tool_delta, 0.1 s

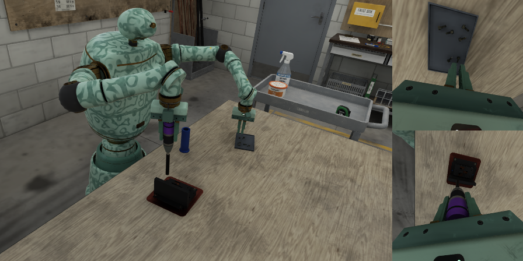R -47 515 830, 1 100 0, 100 -1 -5, 35. L 291 743 1302, 0 100 0, -98 0 20, 8. Base. Camera 784, 4 50 86, 100 -9 0

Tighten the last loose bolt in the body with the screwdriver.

R490473512501500518490 L500500500500500500501 B500500500
